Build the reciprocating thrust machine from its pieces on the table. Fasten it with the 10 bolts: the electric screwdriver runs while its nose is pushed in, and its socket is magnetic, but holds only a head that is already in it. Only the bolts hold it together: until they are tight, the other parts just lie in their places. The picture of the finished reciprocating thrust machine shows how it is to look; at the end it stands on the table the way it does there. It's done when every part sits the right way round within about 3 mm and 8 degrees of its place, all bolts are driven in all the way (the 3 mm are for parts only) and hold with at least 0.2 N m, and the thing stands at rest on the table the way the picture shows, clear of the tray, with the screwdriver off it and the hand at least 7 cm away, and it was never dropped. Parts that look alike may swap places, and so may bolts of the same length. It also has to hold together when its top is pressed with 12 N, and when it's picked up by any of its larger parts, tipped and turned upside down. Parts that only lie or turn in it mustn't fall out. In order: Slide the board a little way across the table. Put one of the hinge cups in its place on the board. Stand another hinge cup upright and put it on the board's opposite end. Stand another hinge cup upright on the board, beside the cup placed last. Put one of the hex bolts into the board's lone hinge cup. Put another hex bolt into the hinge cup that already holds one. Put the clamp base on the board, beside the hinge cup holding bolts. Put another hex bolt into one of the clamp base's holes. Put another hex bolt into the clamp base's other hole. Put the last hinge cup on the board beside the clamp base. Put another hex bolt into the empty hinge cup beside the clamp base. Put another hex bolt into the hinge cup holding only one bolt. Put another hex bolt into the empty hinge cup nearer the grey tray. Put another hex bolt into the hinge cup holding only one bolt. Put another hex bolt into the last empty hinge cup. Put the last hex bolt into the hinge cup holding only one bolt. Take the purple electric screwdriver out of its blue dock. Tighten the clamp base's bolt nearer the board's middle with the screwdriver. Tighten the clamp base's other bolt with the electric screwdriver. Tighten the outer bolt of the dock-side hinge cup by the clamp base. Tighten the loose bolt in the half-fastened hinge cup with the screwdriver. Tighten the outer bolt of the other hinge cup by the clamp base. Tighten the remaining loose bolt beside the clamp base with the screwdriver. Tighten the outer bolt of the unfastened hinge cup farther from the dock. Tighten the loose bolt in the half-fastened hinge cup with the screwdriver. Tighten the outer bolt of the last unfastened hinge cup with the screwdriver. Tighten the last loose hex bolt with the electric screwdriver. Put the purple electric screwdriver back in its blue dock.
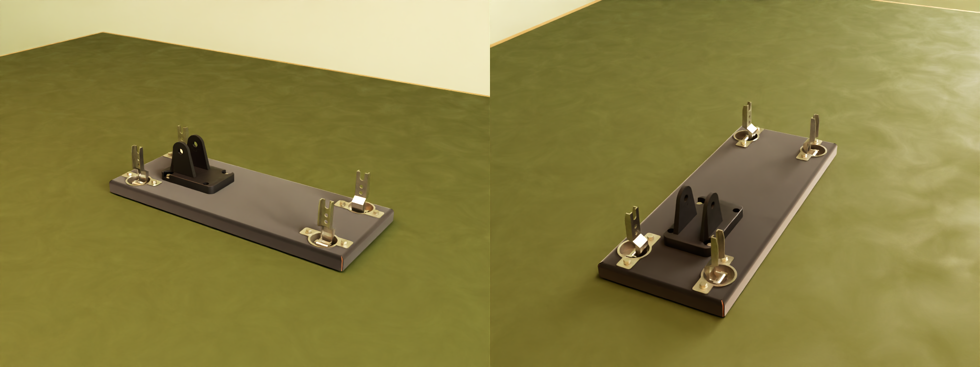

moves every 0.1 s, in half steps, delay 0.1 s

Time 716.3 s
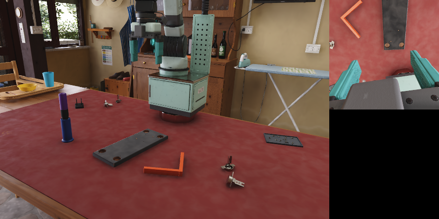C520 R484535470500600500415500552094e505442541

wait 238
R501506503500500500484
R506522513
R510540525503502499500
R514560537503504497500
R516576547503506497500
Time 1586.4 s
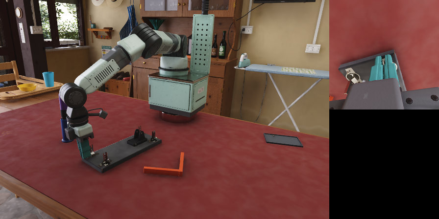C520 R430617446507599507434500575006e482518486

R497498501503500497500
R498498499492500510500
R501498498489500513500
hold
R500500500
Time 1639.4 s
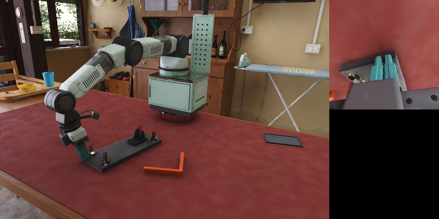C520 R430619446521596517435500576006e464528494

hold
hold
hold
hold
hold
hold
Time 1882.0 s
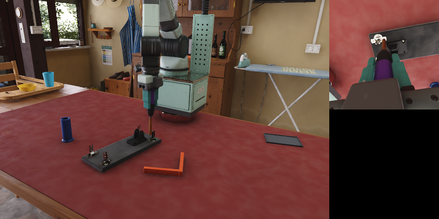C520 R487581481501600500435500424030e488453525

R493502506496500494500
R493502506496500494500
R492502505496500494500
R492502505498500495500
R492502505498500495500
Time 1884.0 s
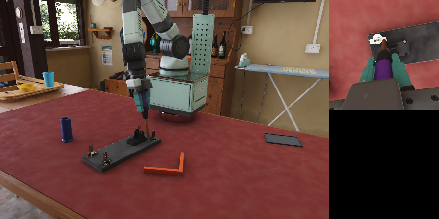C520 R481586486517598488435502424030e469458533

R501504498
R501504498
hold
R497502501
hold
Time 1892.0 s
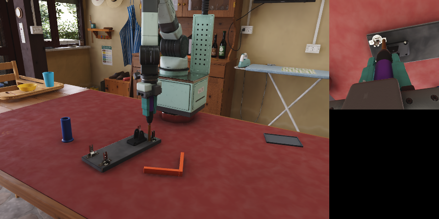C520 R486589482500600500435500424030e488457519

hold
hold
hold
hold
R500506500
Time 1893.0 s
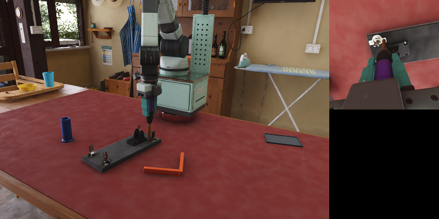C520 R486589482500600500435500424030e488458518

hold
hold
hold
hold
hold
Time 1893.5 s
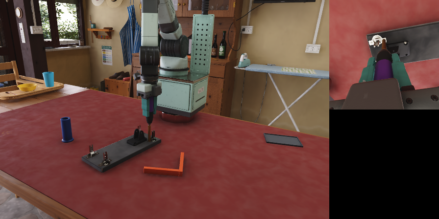C520 R486589482500600500435500424030e488458518

hold
hold
hold
hold
Re487506499
hold
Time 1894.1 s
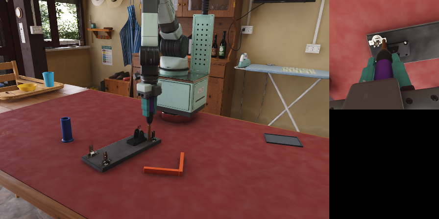C520 R486589482500600500435500424030e488458518

hold
hold
hold
hold
R501504496504500500500
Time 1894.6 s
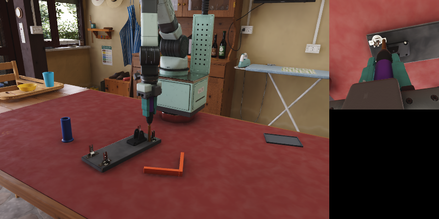C520 R486589482500600500435500424030e487458519

R503500486514500503500
R507500477524500505500
R507504471528500506500
R508506469529500507500
R510508469528500506500
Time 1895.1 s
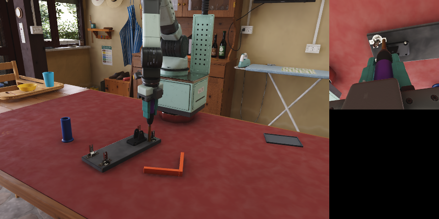C520 R487589477497599516435510425030e489463512

R508508473526500506500
R506506479520500503500
R503502486512500502500
R501496492
R501488498496502499500
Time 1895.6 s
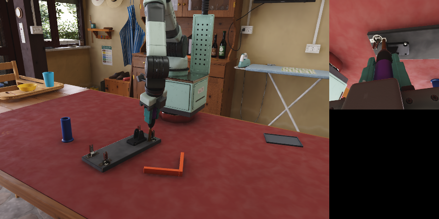C520 R489591471491593537434523428030e492473501

R499478504491502496500
R498478506490500498500
hold
hold
hold
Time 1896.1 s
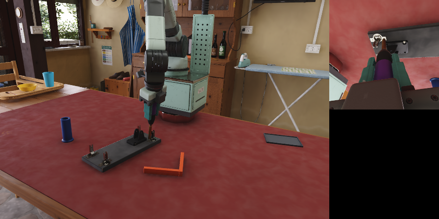C520 R488587472493595532434519427030e491468505

hold
hold
hold
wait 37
R498488506494500498500
R497474514484500496500
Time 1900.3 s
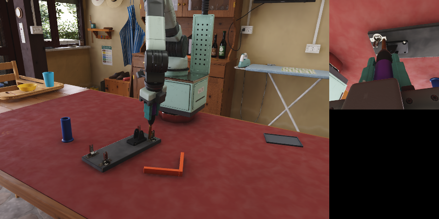C520 R488587472493595532434519427030e491469505

R495458524474500494500
R493448529469500492500
R486446525467500492500
R482452513471500493500
R470468489481500495500
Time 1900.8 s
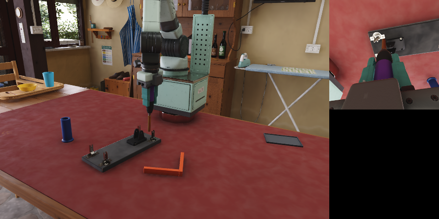C520 R486575478499600506435504424030e490454523

R459486463
R447496441
R441498430
R435498424
R434498421
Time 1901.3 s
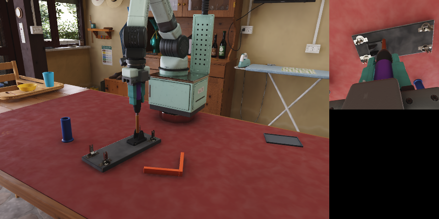C520 R471572463501600501435501424030e481458522

R436500422
R436500422
R437498424
R438498427
R446502434
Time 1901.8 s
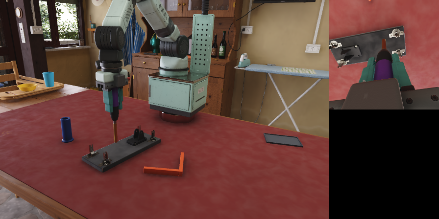C520 R454572442501600501435501424030e473473510

R457506449
R472514466
R484526481
R493530491
R497524497
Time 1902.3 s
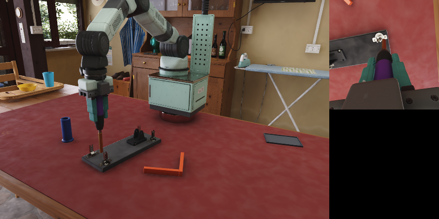C520 R447577434501600500435501424030e470483505

R500516500
R500510500
R500506500
R500504500
R502502501
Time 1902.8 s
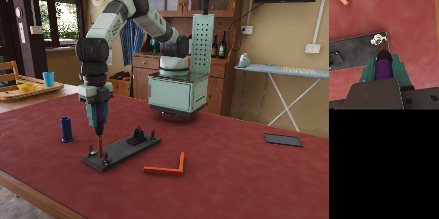C520 R447581434501600500435500424030e469485503

hold
hold
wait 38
R503500499501500503500
R505502498502500505500
R508504497503500508500
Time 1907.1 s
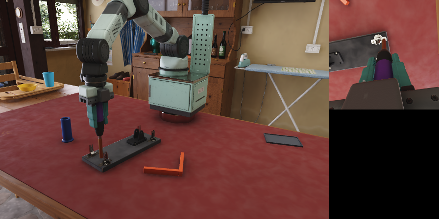C520 R448581434499600501435500424030e470485503

R507504498503500510500
R507504498503500510500
R508504497503500508500
R507504498503500508500
R507504498503500508500
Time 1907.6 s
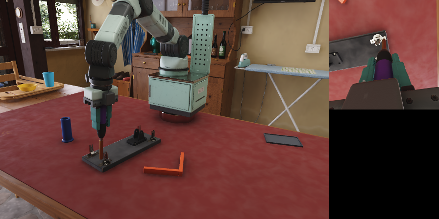C520 R450583433492600504435498424030e475486500

R508504497503500508500
R507506498503500508500
R507506498503500508500
R507506498502498507500
R505506498502500507500
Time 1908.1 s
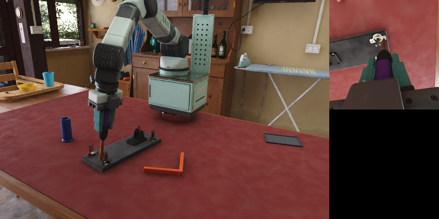C520 R452585433485599507436495424030e479486497

R504508500502500505500
R504508500501500503500
R503508499
R500506500
R498504499
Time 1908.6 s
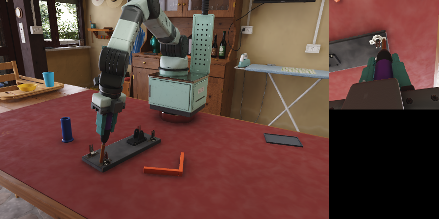C520 R452587432481598508436494423030e480487496

R497504501
hold
R500502500
R500502500
R503502499
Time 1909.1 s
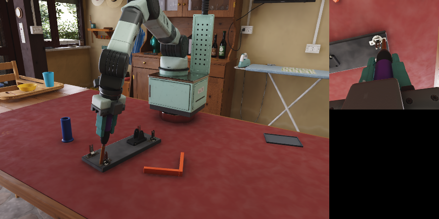C520 R452588432481598507436494423030e480488496

hold
R503504499
hold
R502504501
R499504502
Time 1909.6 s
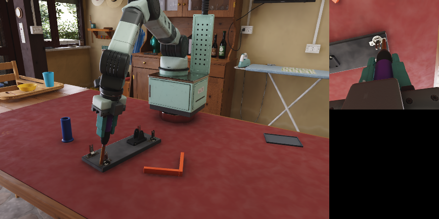C520 R453588432481598508436493423030e481488495

R499504504
R497504503
R493504506501500498500
R491502507500500496500
R488502508500500496500
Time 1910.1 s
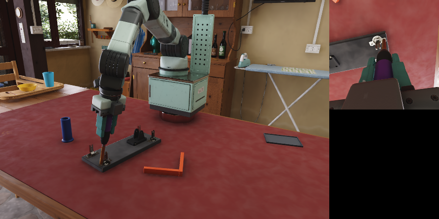C520 R452588432482598507436494423030e480488496

R488502508500500496500
R488504508500500494500
R486502508500502494500
R487502506500502494500
R487502506500500494500
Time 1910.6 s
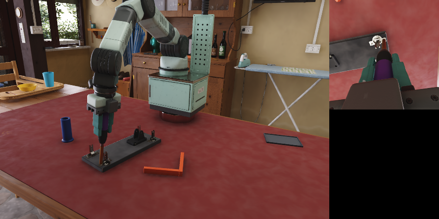C520 R450588433489599504436496423030e475487499

R488504508498500493500
R488502508498500493500
R489502506500500494500
R489504506500500494500
R489504506498500493500
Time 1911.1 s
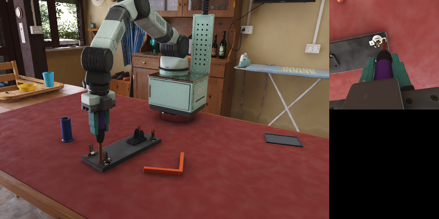C520 R447587434497600501436499424030e470488501

R492504505500500496500
R496504505501500498500
hold
R499504502
hold
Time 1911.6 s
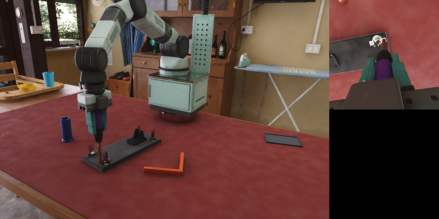C520 R446587435501600499436500423030e467488503

hold
hold
hold
hold
hold
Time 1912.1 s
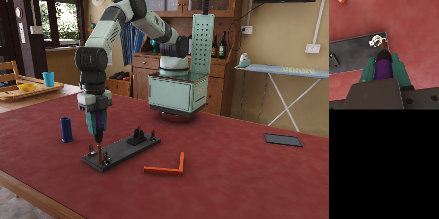C520 R446587435501600499436500423030e467488503

hold
hold
R499502502
R499500502
R497498503
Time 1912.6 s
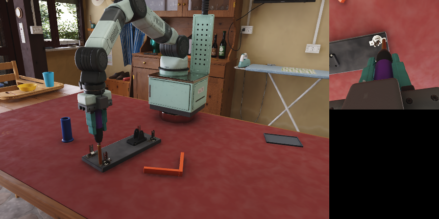C520 R446587435501600499436500423030e467488503

hold
hold
R501500498
R503498499
hold
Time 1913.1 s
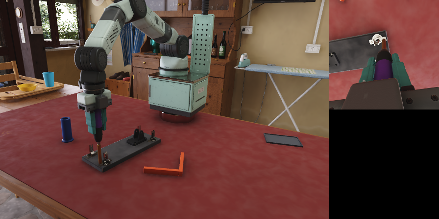C520 R446587435501600500436501423030e467488503

R500500500
R500502500
R500504500
R500506500
hold
